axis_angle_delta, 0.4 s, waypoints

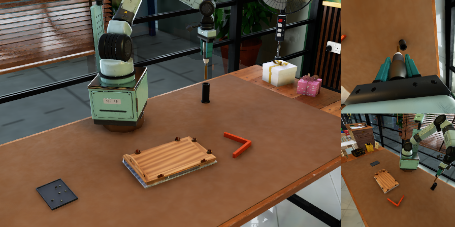R 369 252 273, -1 -1 -100, -58 82 0, 37. Camera 485 -1601 875, -14 88 -45, 99 15 -2

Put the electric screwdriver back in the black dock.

position: -0.1 2.9 -6.6; rotation: 0.17 -0.17 0.97 2.1; gripper: 0.0
